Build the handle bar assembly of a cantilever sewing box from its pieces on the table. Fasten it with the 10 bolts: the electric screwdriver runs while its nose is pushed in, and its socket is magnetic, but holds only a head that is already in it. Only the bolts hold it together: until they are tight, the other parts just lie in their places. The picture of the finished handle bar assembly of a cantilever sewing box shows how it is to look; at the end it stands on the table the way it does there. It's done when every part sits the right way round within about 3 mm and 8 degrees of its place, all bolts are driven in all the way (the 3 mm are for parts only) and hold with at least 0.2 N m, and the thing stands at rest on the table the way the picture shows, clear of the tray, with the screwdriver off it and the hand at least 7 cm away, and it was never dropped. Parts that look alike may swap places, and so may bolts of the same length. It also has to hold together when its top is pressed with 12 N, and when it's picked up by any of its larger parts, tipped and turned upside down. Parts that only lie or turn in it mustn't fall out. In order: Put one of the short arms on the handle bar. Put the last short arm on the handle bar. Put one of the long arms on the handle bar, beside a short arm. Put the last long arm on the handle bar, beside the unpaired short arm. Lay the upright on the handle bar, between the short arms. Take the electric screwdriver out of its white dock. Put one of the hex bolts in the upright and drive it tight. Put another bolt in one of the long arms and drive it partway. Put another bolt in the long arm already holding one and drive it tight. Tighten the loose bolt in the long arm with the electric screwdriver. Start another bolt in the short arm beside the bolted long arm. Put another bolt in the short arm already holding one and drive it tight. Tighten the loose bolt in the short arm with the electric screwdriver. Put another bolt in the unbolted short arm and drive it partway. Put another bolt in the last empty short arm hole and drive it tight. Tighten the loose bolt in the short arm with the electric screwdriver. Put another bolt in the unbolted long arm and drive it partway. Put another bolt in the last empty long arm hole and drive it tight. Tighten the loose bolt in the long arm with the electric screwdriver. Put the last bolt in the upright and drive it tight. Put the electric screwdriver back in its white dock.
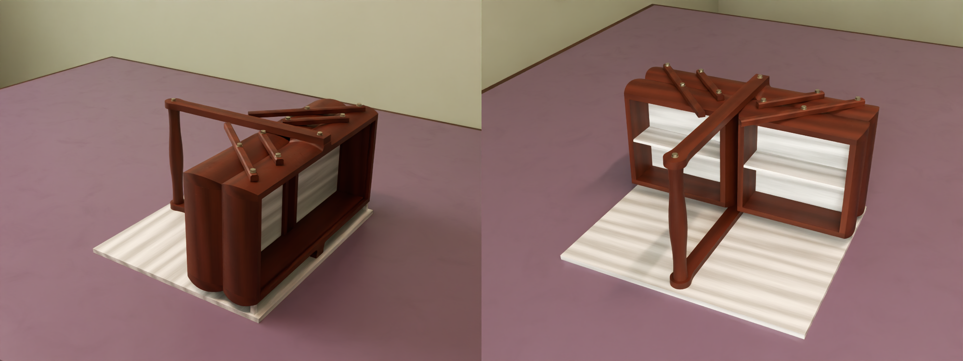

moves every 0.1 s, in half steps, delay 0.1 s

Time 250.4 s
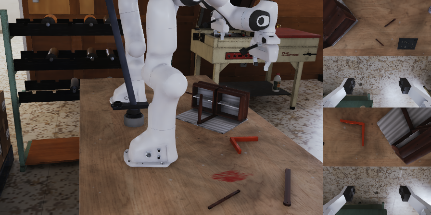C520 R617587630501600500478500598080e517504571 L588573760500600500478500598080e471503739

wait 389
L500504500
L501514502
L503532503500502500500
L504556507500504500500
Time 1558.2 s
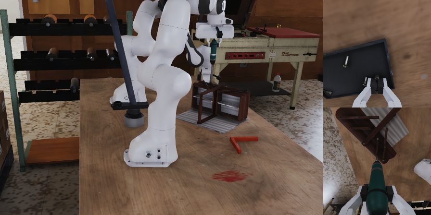C520 R573576703501600500400501495030e526511593 L579667810500600500496500400001e500534792

hold
R498502501498500500500
hold
hold
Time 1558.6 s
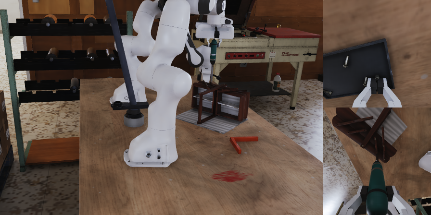C520 R573576703501600501400501504030e526511593 L579667810500600500496500400001e500534792

R500502498
hold
hold
hold
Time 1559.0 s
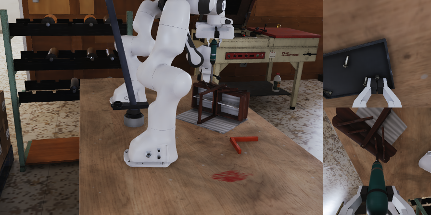C520 R573576703501600501400501504030e526511593 L579667810500600500496500400001e500534792

hold
hold
hold
hold
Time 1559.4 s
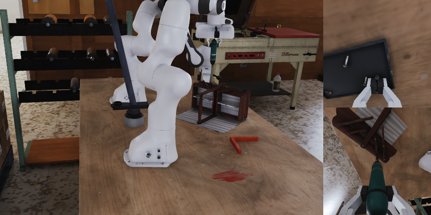C520 R573576703501600501400501504030e526511593 L579667810500600500496500400001e500534792

hold
hold
R500504500
R500508500
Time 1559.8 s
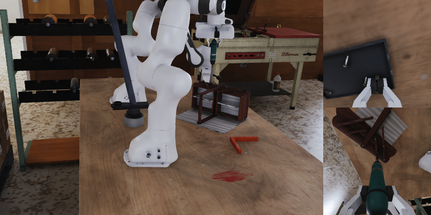C520 R573576703501600501400501504030e526511593 L579667810500600500496500400001e500534792

R500510500
R500512500
R500512500
R500512500
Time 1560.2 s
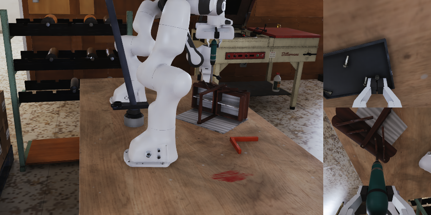C520 R573577703501600500400501504030e526511593 L579667810500600500496500400001e500534792

hold
R500512498
hold
hold
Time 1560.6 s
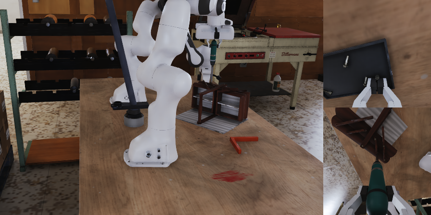C520 R573577703501600501400501504030e526511593 L579667810500600500496500400001e500534792

hold
hold
R498512500
hold
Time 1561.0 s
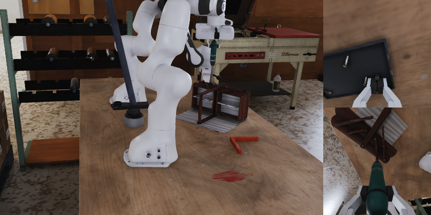C520 R573578703501600501400501504030e526511593 L579667810500600500496500400001e500534792

hold
hold
R500512500
hold
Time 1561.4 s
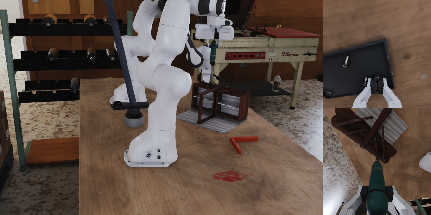C520 R573578703501600500400501504030e526511593 L579667810500600500496500400001e500534792

hold
R500512498
hold
hold
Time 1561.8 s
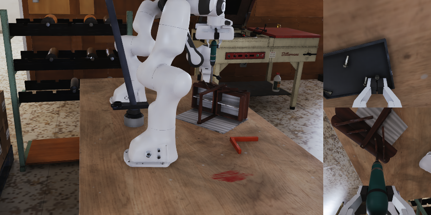C520 R573578703501600501400501504030e526511593 L579667810500600500496500400001e500534792

R500512500
hold
R500514500
hold
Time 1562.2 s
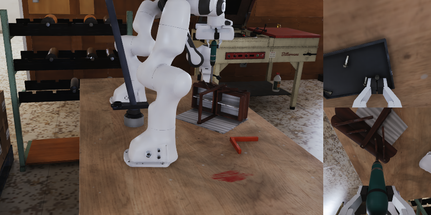C520 R573578703501600500400501504030e526511593 L579667810500600500496500400001e500534792

hold
hold
hold
hold
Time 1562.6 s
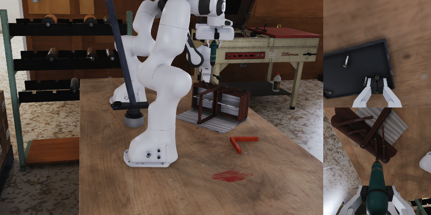C520 R573578703501600500400501504030e526512593 L579667810500600500496500400001e500534792

hold
hold
hold
hold
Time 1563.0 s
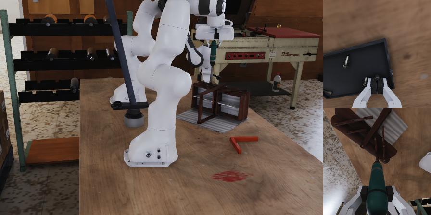C520 R573578703501600500400501504030e526512593 L579667810500600500496500400001e500534792

hold
hold
hold
hold
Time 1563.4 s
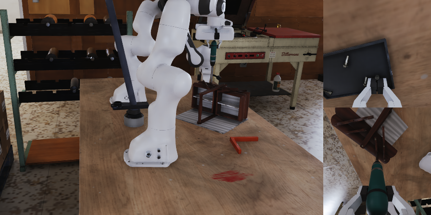C520 R573578703501600500400501503030e526512593 L579667810500600500496500400001e500534792

hold
hold
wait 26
R499506498 L500496500
R499496498 L500486500
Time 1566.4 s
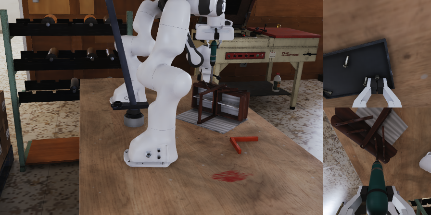C520 R573578703501600500400501504030e526512593 L579667810500600500496500400001e500534792

R503476495 L501466494
R509454490 L504448484498496500500
R528426480 L507444463494482500500
R549418469 L512454437489462503500
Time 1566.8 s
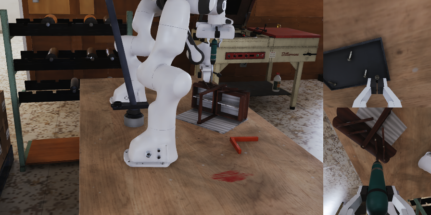C520 R573576703500600500400500504030e526511592 L580662809500600499496499400001e497530790

R565422456 L515466425484448506500
R568426453 L515472434482442508500
R566426453 L512478443481440510500
R568426451 L511480447481440512500
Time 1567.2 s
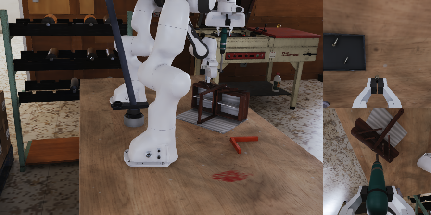C520 R585558694500600500400500504030e526510590 L582652795499599489532490406001e496524784

R566436453 L511480449482440514500
R558460457 L513482450482440516500
R548482467498500501500 L513482448482442520500
R534492478 L513482448482442520500
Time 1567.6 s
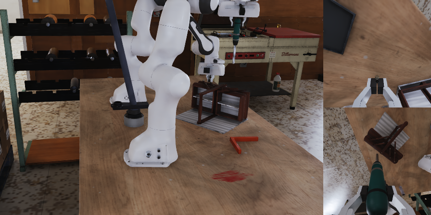C520 R599546684500600500400500504030e529511588 L585648784497597475571484432001e497522781

R520496486 L511480447484444523500
L511480447483444525500
L511480449483444527500
L511480447482446529500
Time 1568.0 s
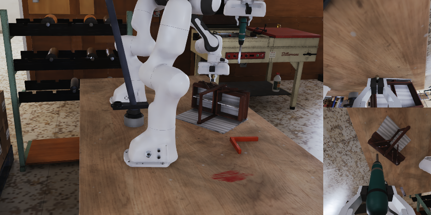C520 R604545681500600499400500504030e531511588 L587644773495592462595493470001e499521778

L511478449484446529500
L509480449486448531500
L508482451485448533500
L510480451484450537500
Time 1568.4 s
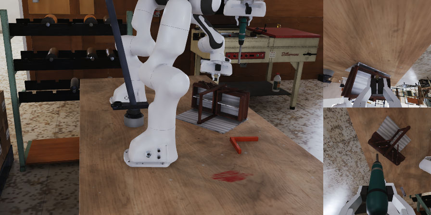C520 R603545681500600499400500504030e531511588 L589640762493586449599514510001e501520775

L512478452484450537500
L513480450484452539500
L511480449485454542500
L511478449485454542500
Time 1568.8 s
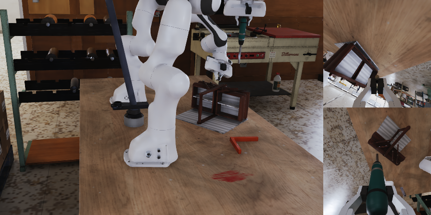C520 R603545681500600499400500504030e531511588 L592635751492578438580543542001e503521773

L511478449487456544500
L511480449486458546500
L511482449486460548500
L513480448486460548500
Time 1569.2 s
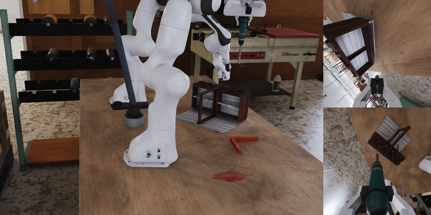C520 R603545681500600499400500504030e531511588 L594631740490568427544569558001e506521771

L511480447487462550500
L511480449487464550500
L510480451487466552500
L512480452486468554500
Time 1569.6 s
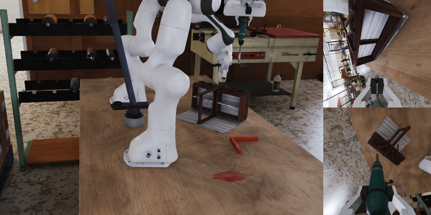C520 R603545681500600499400500504030e531511588 L596626729489557418498582557001e508522769

L513480450488470555500
L512478452488472555500
L510476451488474557500
L508476451487476559500
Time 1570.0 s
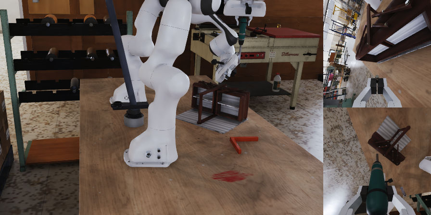C520 R603545681500600499400500504030e531511588 L599622719487544411452576545001e512524768

L509476447487478559500
L511478449487478559500
L513478450487480559500
L513478450487484561500e516516502
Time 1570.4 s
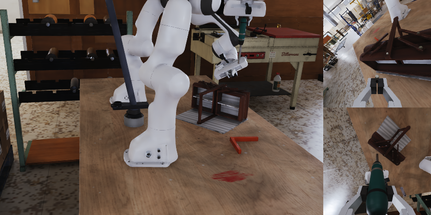C520 R603545681500600499400500504030e531511588 L601617708487531406418549528001e515526766

L513478439489486559500
L513478425490488555500
L508488418492492541500
L501506422494496523500
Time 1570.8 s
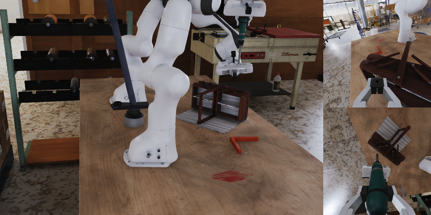C520 R603545681500600499400500504030e531511588 L604612695487517402402510515001e519529765

L495516437
L494514457
L499510479500498500500
L500504492
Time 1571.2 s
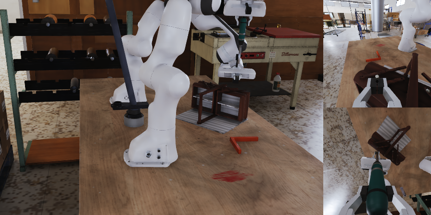C520 R603545681500600499400500504030e531511588 L604614681486513402401500514001e523531761

hold
hold
hold
hold
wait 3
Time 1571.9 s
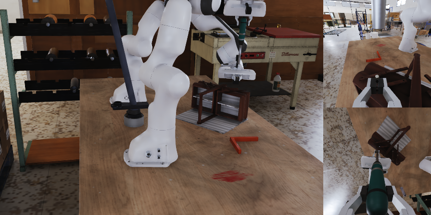C520 R603545681500600499400500504030e531511588 L604614680487513402401500513001e523531761

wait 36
R500500500
R500508500
R502520500
R502536500
R502546500
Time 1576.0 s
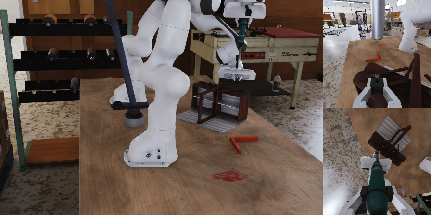C520 R604548681500600499400500504030e531511588 L604614680487513402401500513001e523531761

R500550502
R500544502
R500530500
R502516500
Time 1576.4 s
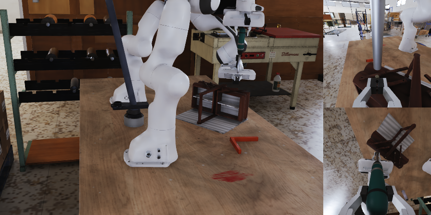C520 R604558681500600499400500504030e530511587 L604614680487513402401500513001e523531761

R500506500
hold
hold
hold
hold
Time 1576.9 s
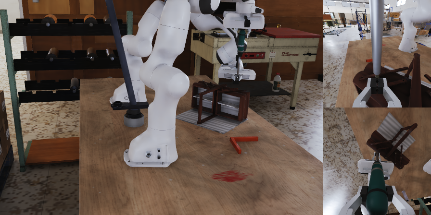C520 R604560681500600499400500504030e530510587 L604614680487513402401500513001e523531761

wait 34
R500500500500506500500
R500506498500520500500
R500512498500532500500
R500512498500536500500
R500508500500536500500
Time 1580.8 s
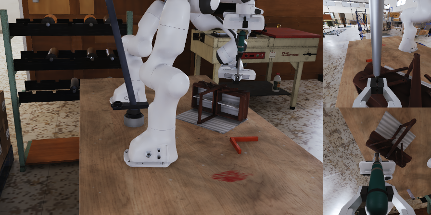C520 R604561681500600499401500517030e530510587 L604614680487513402401500513001e523531761

R500504498500536500500
R500504498500532500500
R500504498500518500500
R500506500500512500500
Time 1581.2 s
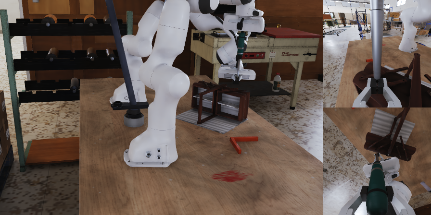C520 R604563681499600500409500542030e530510587 L604615680487513402401500513001e523531761

R500504500498524500500
R500504500498538500500
R500504500500544500500
R500504498500534500500
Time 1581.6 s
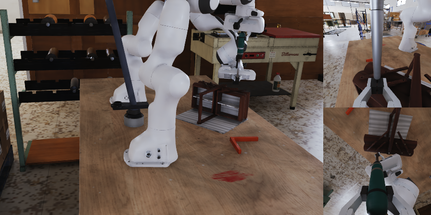C520 R604563681499600500419500558030e530510587 L604615680487513402401500513001e523531761

R500504500500498500500
R500504500500464500500
R500504502500450500500
R500504502500448500500
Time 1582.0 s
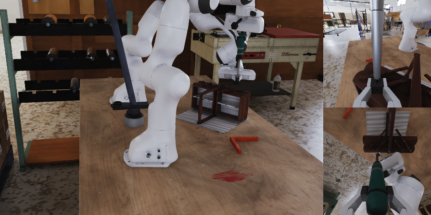C520 R604563681499600500423500563030e529510587 L604615680487513402401500513001e523531761

R500504502500448500500
R500504500500448500500
R498504500500448500500
R498504500500450500500
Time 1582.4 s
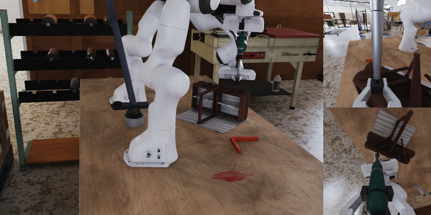C520 R604563681500600499405500530030e530510587 L604615680487513402401500513001e523531761

R498500500500450500500
R500502500500448500500
R498500500500446500500
R498500500500460500500
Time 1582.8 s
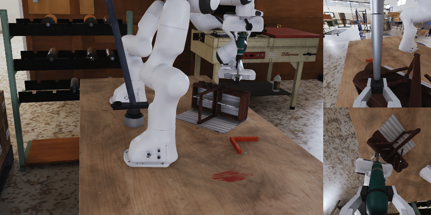C520 R604563681500600499400500492030e530510586 L604615680487513402401500513001e523531761

R500500500500500500500
R502500500500536500500
R502500499500552500500
R502500499500552500500
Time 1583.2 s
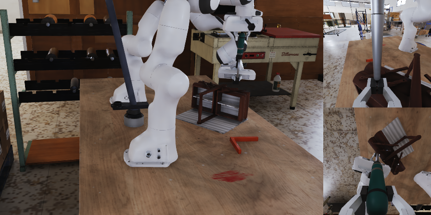C520 R603563681500600499402500478030e530510586 L604615680487513402401500513002e523531761

R500500498500550500500
R500500500500550500500
R500500500500552500500
R502500500500552500500
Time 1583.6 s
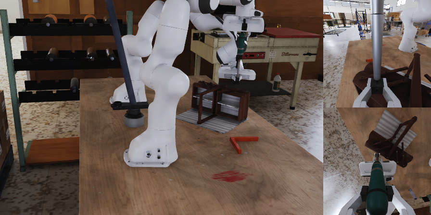C520 R604563681500600500402500521030e530510586 L604615680487513402401500513001e523531761

R502500499500550500500
R502500499500550500500
R500500500498550500500
R500500500498544500500
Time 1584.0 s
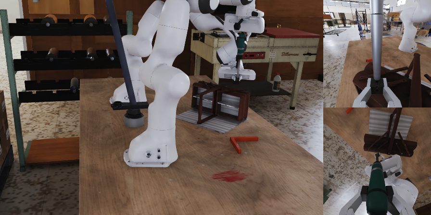C520 R604563680499600500418499557030e530510587 L604615680487513402401500513001e523531761

R500502500500524498500
hold
R500502500
R500502500498500500500
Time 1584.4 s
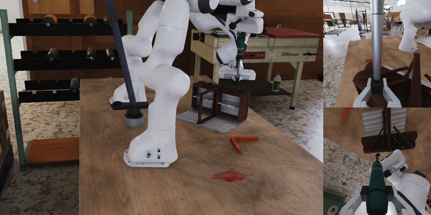C520 R604564681499600500431499572030e529510587 L604615680487513402401500513001e523531761

hold
hold
hold
hold
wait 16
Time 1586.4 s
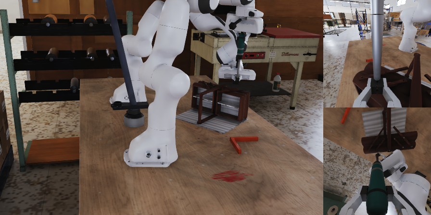C520 R604564681499600500431500572030e529510587 L604615680487513402401500513001e523531761

hold
hold
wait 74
L500498500500500500540
R500502500500478500500 L500498500500500500540
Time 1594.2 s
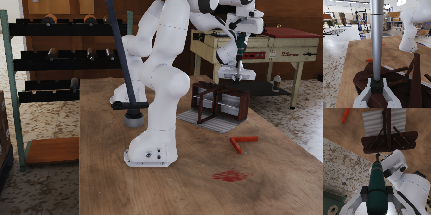C520 R604564681499600500431500572030e529510587 L604615680487513402401500513001e523531761

R500502500500446500500 L500498500500500500540
R498502501500428500500 L500498502500500500540
R500496502500424498500 L500502502500500500532
R500494502500424498500
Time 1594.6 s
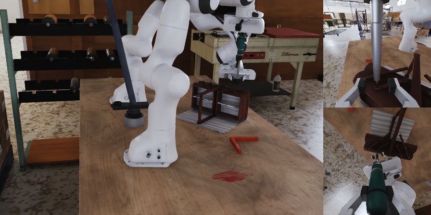C520 R604564681499600499408500540030e530510587 L604614680487513402401500513041e523531761

R500496502500438500500
R500498500500466500500 L500500500
R500502498
R499508496
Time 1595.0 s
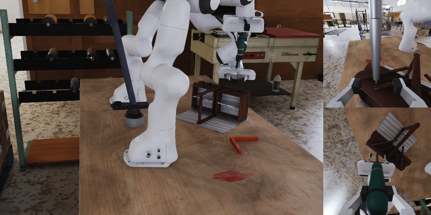C520 R604564681500600499400500504030e530510587 L604615680487513402401500513056e523531761

R501520490
R503532486
R504536484
R501526488
